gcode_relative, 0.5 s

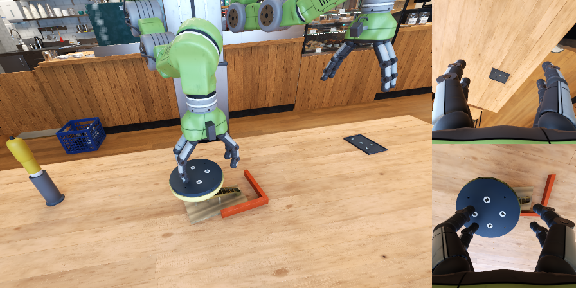R 588 -38 139, -4 -1 -100, -22 98 0, 100, tips 18 -58 147, 18 58 147, -18 58 147, -18 -59 147. L 481 382 270, -1 1 -100, -88 -47 0, 126, tips 18 74 147, 18 -74 147, -18 -74 147, -18 74 147. Base. Camera 971 -53 437, -84 8 -53, 14 99 -7

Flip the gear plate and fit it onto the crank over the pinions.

T1 G91 G1 X1.1 Y-16.6 Z4.6 A0.2 B-0.7 C0.0 S102.3
T1 M100 (middle) 0.0 1.1 -0.1
